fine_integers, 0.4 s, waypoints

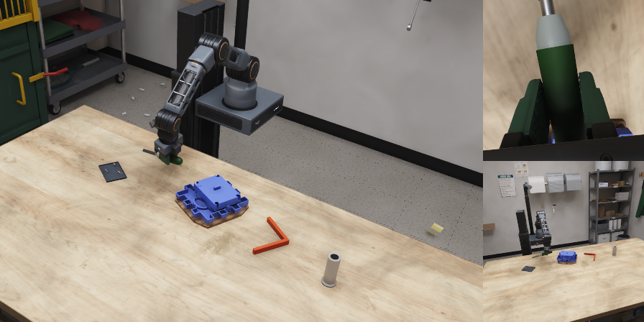R 70 -513 859, -14 22 -96, 14 97 20, 30. Base. Camera 1100 -1837 1964, -40 73 -55, 85 52 8
6990,-51333,85910,-1830,-29601,-3184,3028,0,0,0

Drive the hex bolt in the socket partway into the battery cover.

13008,-52461,92251,-1036,-34205,-5831,0,5,0,4
